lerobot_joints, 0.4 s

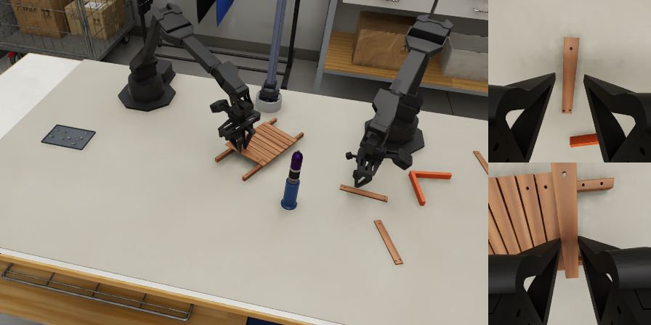R joints 58 32 76 0 67 -2, 333 -35 58, 5 8 -100, 86 -51 0, 20. L joints 22 7 117 1 56 -75, 378 338 48, 0 -1 -100, -99 12 -1, 36. Camera 1261 138 887, -72 -12 -69, -21 98 4
{"right_j1.pos": 57.8, "right_j2.pos": 31.8, "right_j3.pos": 75.9, "right_j4.pos": 0.3, "right_j5.pos": 67.0, "right_j6.pos": -1.8, "right_grip.pos": 30, "left_j1.pos": 22.3, "left_j2.pos": 6.6, "left_j3.pos": 117.3, "left_j4.pos": 0.7, "left_j5.pos": 55.6, "left_j6.pos": -74.7, "left_grip.pos": 54}

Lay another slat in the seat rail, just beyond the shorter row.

{"right_j1.pos": 57.8, "right_j2.pos": 31.8, "right_j3.pos": 76.1, "right_j4.pos": 0.3, "right_j5.pos": 66.7, "right_j6.pos": -1.8, "right_grip.pos": 23, "left_j1.pos": 22.4, "left_j2.pos": 7.1, "left_j3.pos": 117.7, "left_j4.pos": 0.2, "left_j5.pos": 54.9, "left_j6.pos": -74.7, "left_grip.pos": 54}
